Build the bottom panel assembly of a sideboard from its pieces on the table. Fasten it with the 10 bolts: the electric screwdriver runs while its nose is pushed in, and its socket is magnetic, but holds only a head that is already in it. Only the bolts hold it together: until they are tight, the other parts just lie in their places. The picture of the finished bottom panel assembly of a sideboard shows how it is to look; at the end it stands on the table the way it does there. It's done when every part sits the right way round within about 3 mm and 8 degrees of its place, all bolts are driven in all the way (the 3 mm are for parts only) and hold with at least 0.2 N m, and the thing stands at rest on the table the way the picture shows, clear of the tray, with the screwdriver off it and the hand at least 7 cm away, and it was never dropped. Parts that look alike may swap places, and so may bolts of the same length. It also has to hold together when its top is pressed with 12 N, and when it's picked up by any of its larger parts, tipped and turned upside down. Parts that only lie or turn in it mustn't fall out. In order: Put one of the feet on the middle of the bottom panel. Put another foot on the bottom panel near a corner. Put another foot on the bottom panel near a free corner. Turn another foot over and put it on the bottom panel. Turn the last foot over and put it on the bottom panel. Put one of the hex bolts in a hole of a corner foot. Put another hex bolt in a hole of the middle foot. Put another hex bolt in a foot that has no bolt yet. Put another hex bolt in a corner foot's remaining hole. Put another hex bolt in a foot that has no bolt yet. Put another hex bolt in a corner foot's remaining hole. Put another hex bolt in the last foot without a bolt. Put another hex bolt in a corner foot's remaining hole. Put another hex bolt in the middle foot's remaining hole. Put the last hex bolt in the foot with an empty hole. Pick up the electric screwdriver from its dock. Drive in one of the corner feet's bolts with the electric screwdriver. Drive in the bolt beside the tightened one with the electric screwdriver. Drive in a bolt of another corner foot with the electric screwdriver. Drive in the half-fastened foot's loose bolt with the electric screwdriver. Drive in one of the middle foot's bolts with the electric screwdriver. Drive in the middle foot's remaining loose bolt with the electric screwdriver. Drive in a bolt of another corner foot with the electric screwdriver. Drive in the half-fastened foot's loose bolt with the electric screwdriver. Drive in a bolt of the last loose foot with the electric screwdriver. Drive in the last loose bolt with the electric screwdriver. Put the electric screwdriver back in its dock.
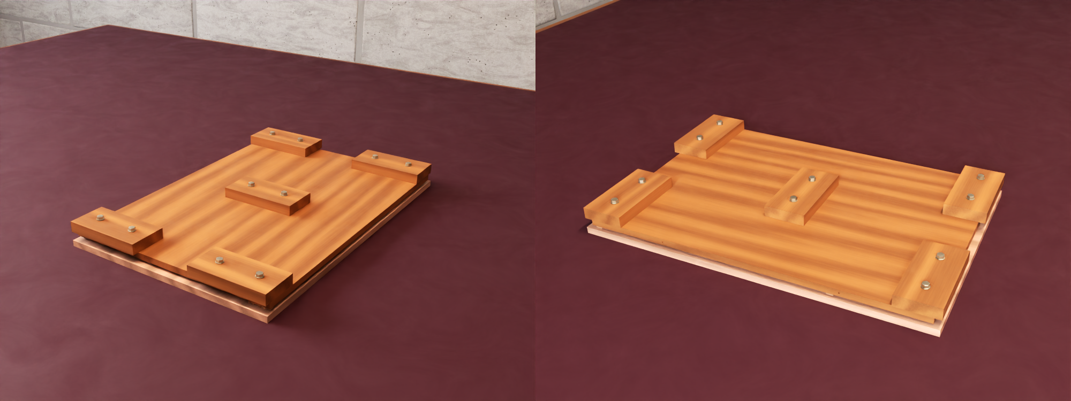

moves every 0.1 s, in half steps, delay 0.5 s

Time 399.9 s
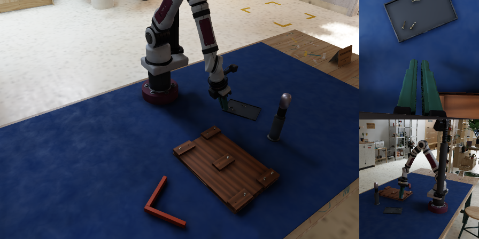C540 R546668466526594524557505418006

R540526540486486512500
R525518526492492507500
R513510512496496502500
R506504505
hold
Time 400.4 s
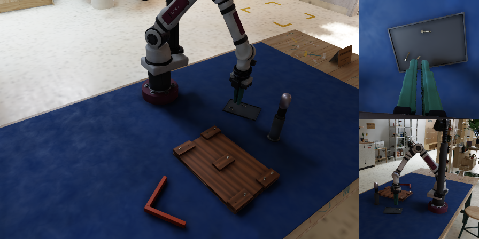C540 R562674481503599511571506430006

hold
hold
hold
hold
hold
